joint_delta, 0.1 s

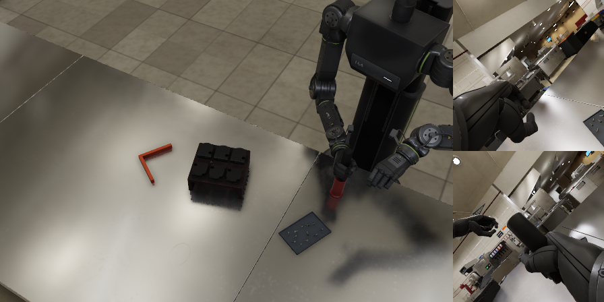R joints 6 0 -47 97 -58 -4 148, 444 182 161, 16 98 9, 98 -17 14, 0, tips 30 53 87, 17 29 60, 5 29 60, -7 25 57, -17 24 56. L joints 82 78 -82 126 32 -46 65, 548 270 286, 49 -7 -87, -86 12 -50, 2, tips 14 -29 91, 15 -50 92, 5 -36 62, -8 -34 56, -17 -33 50. Torso joints 698. Base. Camera 1361 515 1326, -45 -46 -76, -71 71 0

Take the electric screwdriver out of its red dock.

R536534457525536443503500t497511492i501507483m501506482r498511483l498510481 L500499500501499498501501t500501500i500500500m500500500r500500500l500500500 B500500500
